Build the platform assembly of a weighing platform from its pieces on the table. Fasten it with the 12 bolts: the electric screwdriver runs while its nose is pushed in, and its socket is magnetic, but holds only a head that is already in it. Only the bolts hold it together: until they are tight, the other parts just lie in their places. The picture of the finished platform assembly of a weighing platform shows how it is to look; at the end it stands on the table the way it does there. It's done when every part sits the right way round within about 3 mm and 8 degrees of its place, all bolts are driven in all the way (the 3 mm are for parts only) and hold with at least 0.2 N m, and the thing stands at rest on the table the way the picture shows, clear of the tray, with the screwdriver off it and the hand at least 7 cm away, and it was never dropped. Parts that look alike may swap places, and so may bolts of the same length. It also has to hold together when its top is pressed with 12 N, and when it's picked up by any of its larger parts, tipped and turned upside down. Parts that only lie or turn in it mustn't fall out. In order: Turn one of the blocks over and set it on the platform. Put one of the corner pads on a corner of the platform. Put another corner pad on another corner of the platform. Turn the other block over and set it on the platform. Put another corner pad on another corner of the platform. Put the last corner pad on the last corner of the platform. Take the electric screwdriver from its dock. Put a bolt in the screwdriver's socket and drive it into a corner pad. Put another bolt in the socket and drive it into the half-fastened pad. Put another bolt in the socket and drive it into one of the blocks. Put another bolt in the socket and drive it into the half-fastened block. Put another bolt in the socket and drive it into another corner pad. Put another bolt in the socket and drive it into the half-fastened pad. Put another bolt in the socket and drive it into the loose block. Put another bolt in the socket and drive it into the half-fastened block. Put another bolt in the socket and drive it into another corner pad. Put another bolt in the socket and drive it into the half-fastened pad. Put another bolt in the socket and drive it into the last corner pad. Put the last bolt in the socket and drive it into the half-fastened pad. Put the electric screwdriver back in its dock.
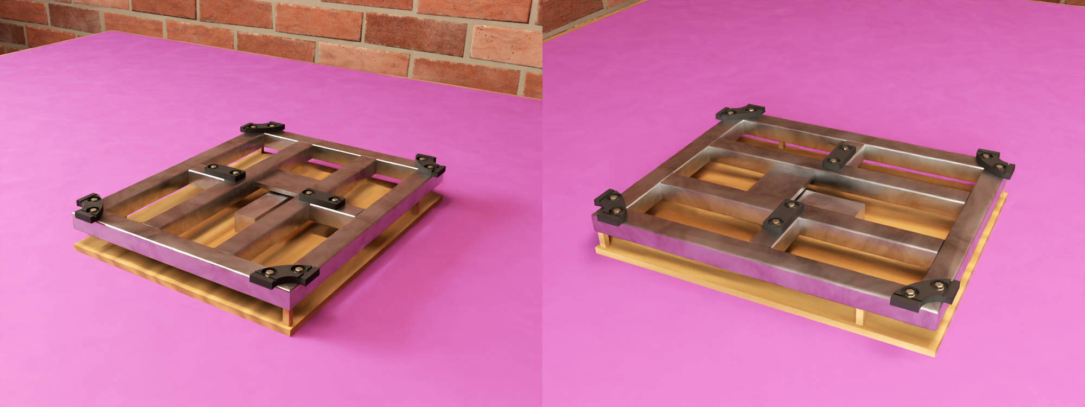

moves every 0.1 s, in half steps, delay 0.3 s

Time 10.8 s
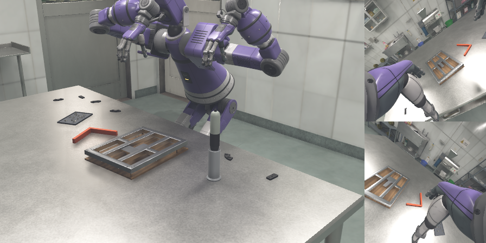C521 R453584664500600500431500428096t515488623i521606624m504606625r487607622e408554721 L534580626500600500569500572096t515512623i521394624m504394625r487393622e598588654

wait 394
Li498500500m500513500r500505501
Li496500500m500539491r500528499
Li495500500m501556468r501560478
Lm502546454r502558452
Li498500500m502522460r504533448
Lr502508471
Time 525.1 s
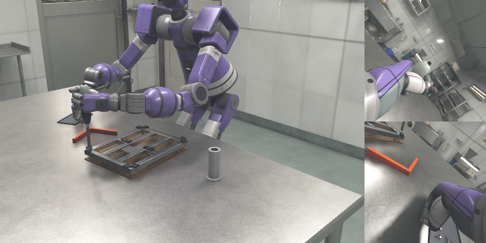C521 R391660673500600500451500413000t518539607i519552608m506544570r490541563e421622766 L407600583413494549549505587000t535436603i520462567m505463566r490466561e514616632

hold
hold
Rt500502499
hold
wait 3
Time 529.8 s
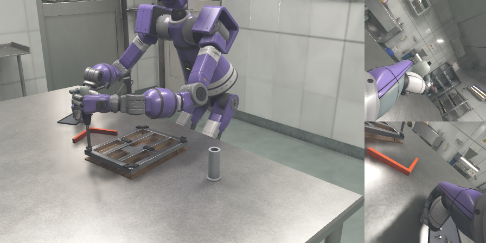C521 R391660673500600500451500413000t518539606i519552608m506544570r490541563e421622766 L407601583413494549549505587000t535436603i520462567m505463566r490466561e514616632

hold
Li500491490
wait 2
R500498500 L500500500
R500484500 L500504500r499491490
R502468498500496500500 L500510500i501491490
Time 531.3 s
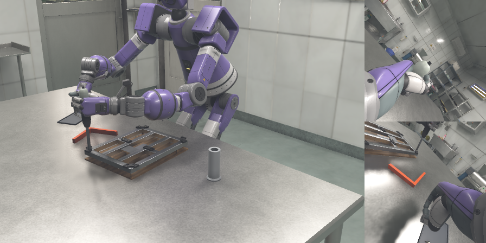C521 R396647668497600501481500402000t517539606i519552608m506544570r490541563e413616762 L406603584413495549549505587000t535436603i520462567m505463567r491466561e513616633

R549486451494436514500
R551488449490436518500 Lm500490492
R551488451486438522500
R549488455480442524500
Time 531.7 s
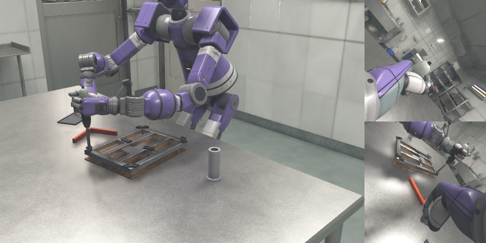C521 R404641659491600498524500403000t517539606i519552608m506544570r490541563e409613751 L406603584413496549549505587000t535436603i520462567m505463567r491466561e513616633

R545490457472446524500 L500510500i501491490
R543492459466450526500
R538496465460458527500
R536498470452464527500
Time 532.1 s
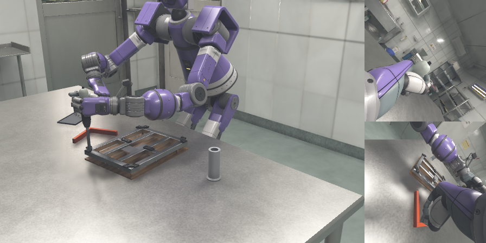C521 R416638646478595479570500428000t517539606i519552608m506544570r490541563e409612742 L406603584413496549549505587000t535436603i520462567m506463566r491466561e513616633

R530500476450474525500 L500510500i500491490
R526500480454484521500 Lr498491491
R522500482464490514500
R516500486478496508500 L502510500
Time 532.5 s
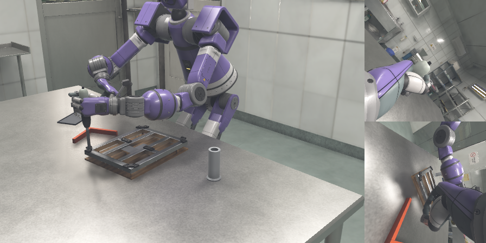C521 R425636637473579445589500455000t517539606i519552608m506544570r490541563e412615742 L406604583413496549549505587000t535436603i520462567m506463566r491466561e513616633

R508500492490498504500 Lr499491491
hold
L500512500
hold
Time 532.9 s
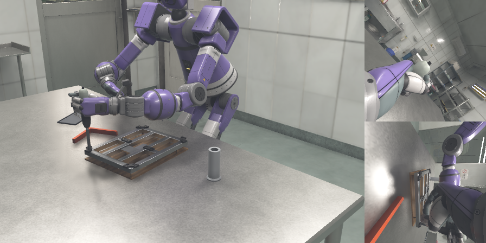C521 R430635633470558425593500463000t517539606i519552608m506544570r490541563e416620747 L406604584413496549549505587000t535436603i520462567m506463566r490466561e513616633

hold
Li501491490
hold
Lr500491491
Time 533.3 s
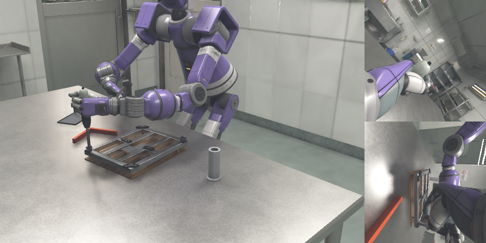C521 R430635632470557424593500463000t517539606i519552608m506544570r490541563e416620747 L406604584413496549549505587000t535436603i520462567m506463566r490466561e512616633

hold
Lm500490493
hold
hold
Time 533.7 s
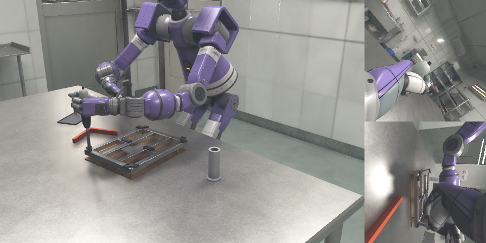C521 R430635632470557424593500463000t517539606i519552608m506544570r490541563e416620747 L406604584413496549549505587000t535436603i520462567m506463566r490466561e512616633

L500512500
Li502491491r499491491
hold
hold
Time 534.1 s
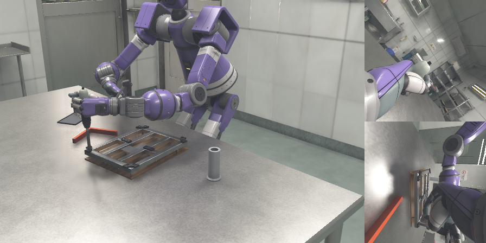C521 R430635632470557424593500463000t517539606i519552608m506544570r490541563e416620747 L406604584413496549549505587000t535436603i520462567m506463566r491466561e512616633

L502510500
hold
hold
Li501492490
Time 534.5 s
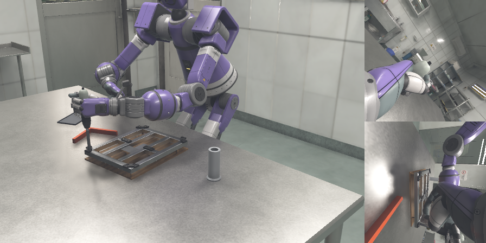C521 R430635632470557424593500463000t517539606i519552608m506544570r490541563e416620747 L406604584413496549549505587000t535436603i521462567m506462567r491466561e512616633

hold
Li500492490
hold
Lm500491492
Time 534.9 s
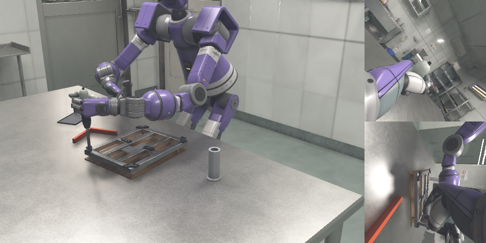C521 R430635632470557424593500463000t517539606i519552608m506544570r490541563e416620747 L406604583413496549549505587000t535435603i521461567m506462567r491465562e513616633

hold
hold
hold
hold
Lr498492490
Lm499491492
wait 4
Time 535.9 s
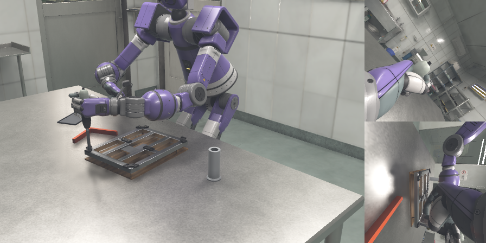C521 R430635632470557424593500463000t517539606i519552608m506544570r490541563e416620747 L406604584413496549549505587000t535435603i520462567m506463566r490466561e512616633

Lr500491490
hold
hold
hold
Li501492490m500490493
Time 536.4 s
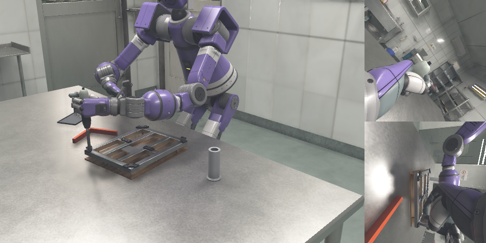C521 R430635632470557424593500463000t517539606i519552608m506544570r490541563e416620747 L406604584413496549549505587000t535435603i520462567m505463566r490466561e512616633

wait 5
Lr499491491
L500508500
Rt500501500 L502504498e506500496
L504498498
L504490498m500490492
L504480498
L502458500
L502440506500500502500
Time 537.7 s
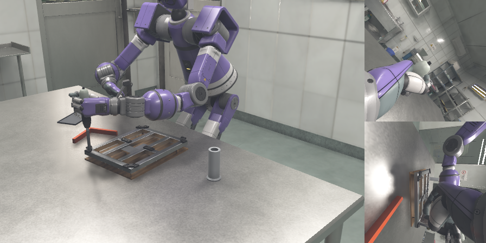C521 R430635632470557424593500463000t517539607i519552608m506544570r490541563e416620747 L407603583413496549549505587000t535435603i520462567m505462567r491466562e514616632

L506430524500502504500
L511426544502504508500
R500500500 L515434566504506514500
L519450582506510518500
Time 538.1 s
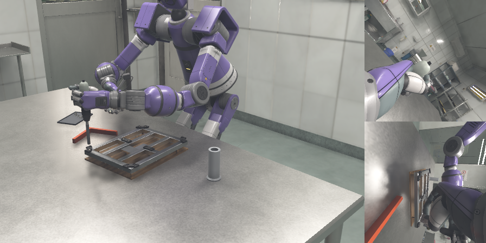C521 R430635632470557424593500463000t517539607i519552608m506544570r490541563e416620747 L407596584413494549549505587000t535435603i520462567m505463566r490466561e515615630

L519464590506518522500
L519474594508528524500
L517478594508536520500
L517478590506540514500r499491490
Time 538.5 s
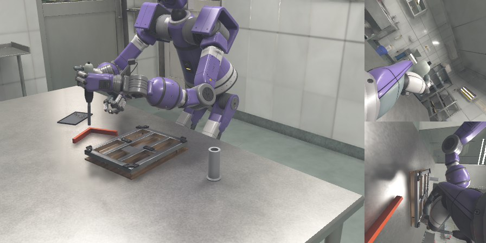C521 R430635632470557424593500463000t517539607i519552608m506544570r490541563e416620747 L410582597416484553552506585000t535435603i520462567m505463566r490466561e522618631

L517478584504538510500
L517480576502534506500
L515484566500526502500e506502502
L513488554500518502500m501490493
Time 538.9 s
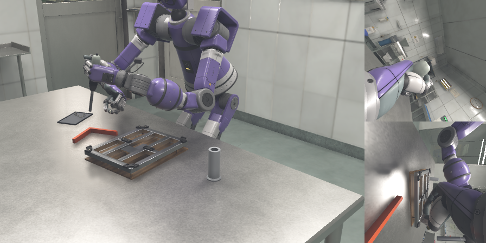C521 R430635632470557424593500463000t517539607i519552608m506544570r490541563e416620747 L415576618434469569570510571000t535435603i520462567m505463566r490466561e521624639

L511490540
L506492530
L504494514m500490493
L502498504498502500500
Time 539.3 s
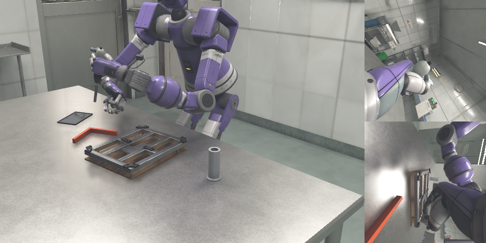C521 R430635632470557424593500463000t517539607i519552608m506544570r490541563e416620747 L419572632450466579582511557000t535436603i520462567m506463566r490466561e522626640

hold
hold
hold
L500498500
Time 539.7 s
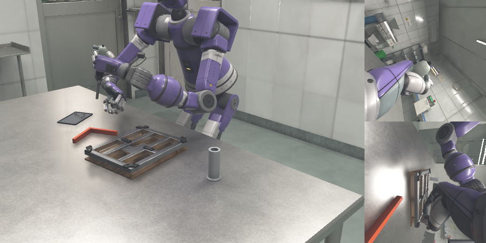C521 R430635632470557424593500463000t517539607i519552608m506544570r490541563e416620747 L420571636451466580583511555000t535435603i520462567m506462566r490466561e523626641

hold
Lm499490493
hold
hold
Lr500491490
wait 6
Lr499491491
hold
Lm501490492
hold
hold
hold
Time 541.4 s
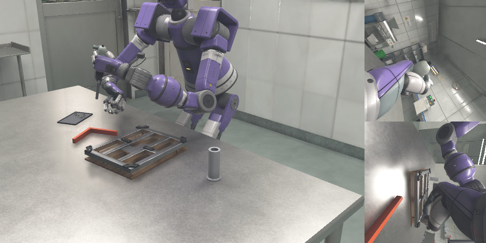C521 R430635632470557424593500463000t517539607i519552608m506544570r490541563e416620747 L420571636451466580583511555000t535435603i520462567m506463566r491466561e523626641

hold
Li501491491
hold
hold
Lm499490493
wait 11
Lm500490492
hold
Li501492490
hold
hold
Lm501490493
hold
hold
hold
hold
hold
Lm499490493
hold
hold
hold
hold
hold
hold
hold
hold
hold
hold
Lm500491492
hold
R500500500500502500500 L502502498500498498500
L502508496502498494500
R502500500500504502500 L500514492504500486500
R502500500500506502500 L494516488506500480500i500491491
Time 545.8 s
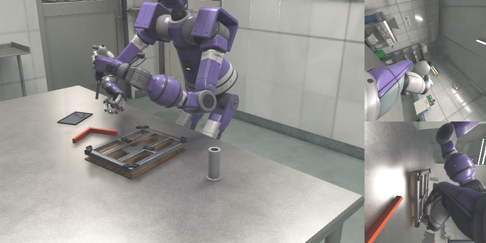C521 R430635632470557424593500463000t517539607i519552608m506544570r490541563e416620747 L420571636451466580583511555000t535436603i520462567m505463566r491466561e523626641

R502500500502508502500 L484520484508498474500e521472458
R500500498502510504500 L476522482510498468500
R500500498502510504500 L478524480510498468500
R502500500500510504500 L482524482508498472500m501490493
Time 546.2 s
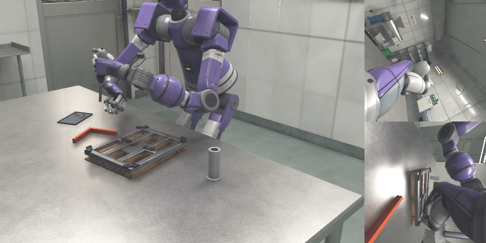C521 R430635632467557425592501460000t517539607i519552608m506544570r490541563e417621747 L420574634448468579583502556000t535436603i520462567m505463566r491466561e526625638

L490520488506498480500
R500500500500504502500 L496514494502498486500i501491490
L498508496500500492500
Lm500490493
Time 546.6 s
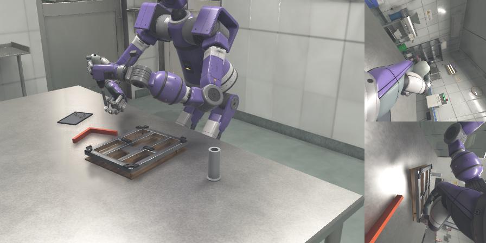C521 R429635632461557428589503455000t517539607i519552608m506544570r490541563e419623746 L415579631441473576581482556000t535435603i520462567m505463566r491466561e529618629

hold
hold
Li502492490
hold
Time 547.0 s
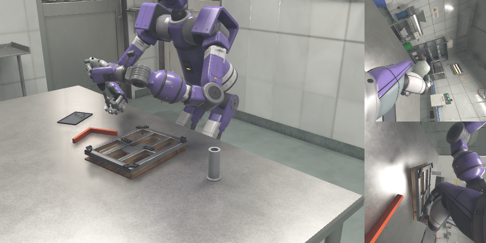C521 R429635632458557429588504452000t517539607i519552608m506544570r490541563e420623746 L414582629439476575579474556000t535435603i520462567m506462566r491466561e529617628

hold
hold
Lm499490492r499492490
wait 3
Li501491491m500490493
hold
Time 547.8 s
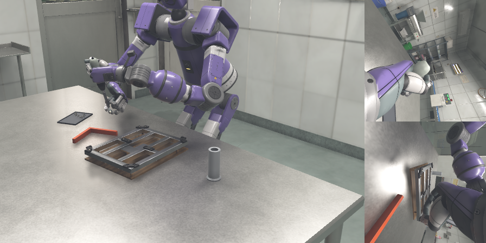C521 R429635632458557429588505452000t517539607i519552608m506544570r490541563e420623746 L414582629439477575579474556000t535436603i520462567m505463566r490466561e529617628

hold
hold
hold
hold
Li500491491
Lr499491491
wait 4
Li501491490
hold
hold
hold
Li502492490
hold
hold
hold
Lm501490493r500491490
hold
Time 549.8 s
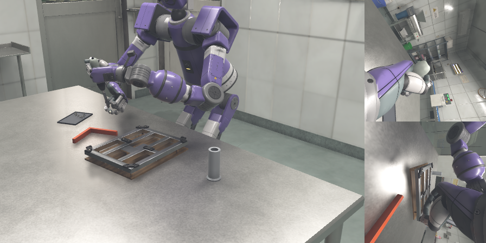C521 R429635632458557429588505452000t517539607i519552608m506544570r490541563e420623746 L414582629439477575579474556000t535436603i520462567m506462566r491466561e529617628

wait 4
Lm499490492
Li500491491
hold
hold
Lr499491491
hold
hold
Lm500490493
hold
Li501491490
hold
hold
hold
Li502492490
hold
hold
R500498500
R498492498500498498500
R496484496500494496500
R496482496500492496500
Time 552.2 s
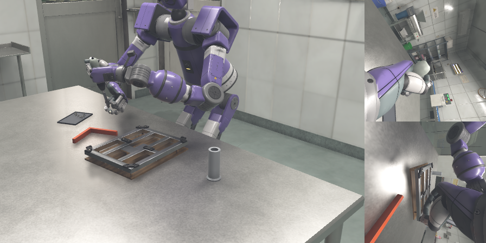C521 R429635632458557429588505452000t517539607i519552608m506544570r490541563e420623746 L414582629439477575579474556000t535436603i520462567m505462566r491466561e529617628

R496482496500492496500
R498486496 Li501491491
hold
R500496498 Lr499492490
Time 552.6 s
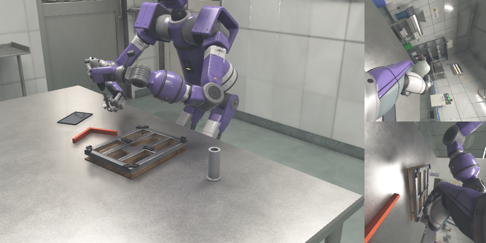C521 R429632631463557427590502456000t517539607i519552608m506544570r490541563e417621745 L414582629439477575579474556000t535436603i520462567m505462566r491466561e529617628

R500496500500502500500
R500496500500506502500
R502498498500508502500
R502498498500510504500
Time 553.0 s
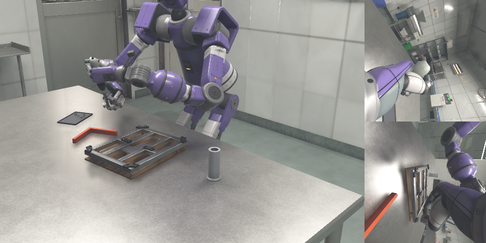C521 R429630630464558427590502457000t517539607i519552608m506544570r490541563e416620744 L414582629439477575579474556000t535436603i520462567m505462566r491466561e529617628

R502498500502512504500
R502498500502512504500 Li500491490
R500500500502510504500 Lm501490492
R500502500500506502500
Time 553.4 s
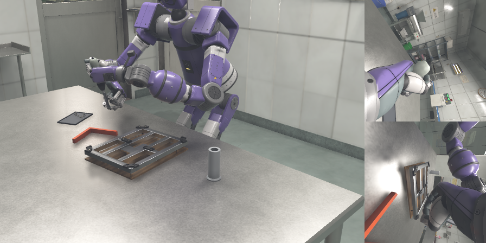C521 R429630630459557429588503452000t518539607i519552608m506544570r490541563e418622744 L414582629439477576579474556000t535436603i520462567m505462566r490466561e529617628

R502504502
R502504504500502500500
R500504502
hold
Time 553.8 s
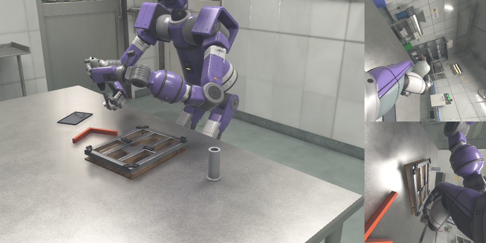C521 R428630630453557433584506446000t518539607i519552608m506544570r490541563e420623742 L414582629439477575579474556000t535436603i520462567m506463566r490466561e529617628

Li501491491m500490493
hold
hold
Lm499490492
hold
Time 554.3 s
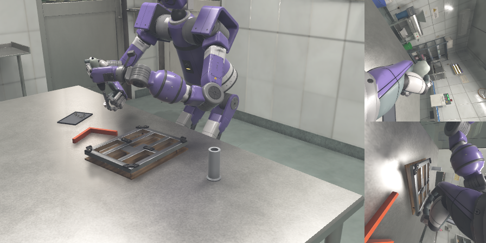C521 R429631631452557433584506445000t517539607i519552608m506544570r490541563e421624743 L414582629439476575579474556000t535436603i520462567m506463566r490466561e529617628

R500500502 Li502492490r499491491
hold
Rt501502499
hold
Lm500490493
hold
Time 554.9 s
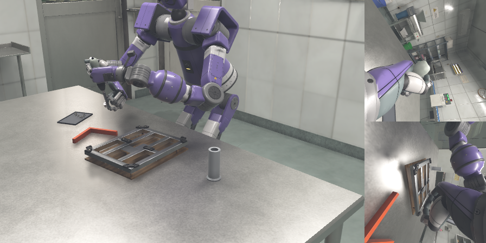C521 R428631631452557433584506445000t518539607i519552608m506544570r490541563e420624743 L414582629439476575579474556000t535436603i520462567m505463566r490466561e529617628

Rt500501499
Li501491491
hold
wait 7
Lr500491491
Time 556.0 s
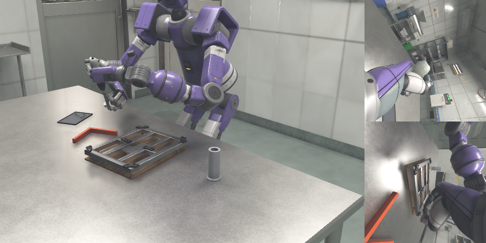C521 R428631631452557433584506445000t518539606i519552608m506544570r490541563e420624743 L414582629439476575579474556000t535436603i520462567m505462566r490466561e529617628

Li500491490
hold
hold
Lm501490492r499491490
hold
hold
Li501491490
hold
Lm500490493
Ri500498498
hold
hold
Li502492490m499490493
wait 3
Rt500501500
hold
hold
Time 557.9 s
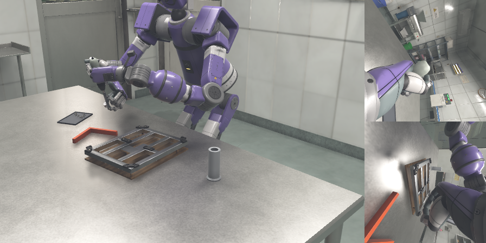C521 R428631631452557433584506445000t518539606i519552608m506544570r490541563e420624743 L414582629439476575579474556000t535436603i520462567m505462566r491466561e529617628

Li501491491
Lm500490492
hold
hold
hold
hold
hold
Li500491490
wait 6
Li501491490
hold
hold
hold
R500500500i500499499
Rt500499500i500501500 Li502491490
hold
Rt500498500i500502500
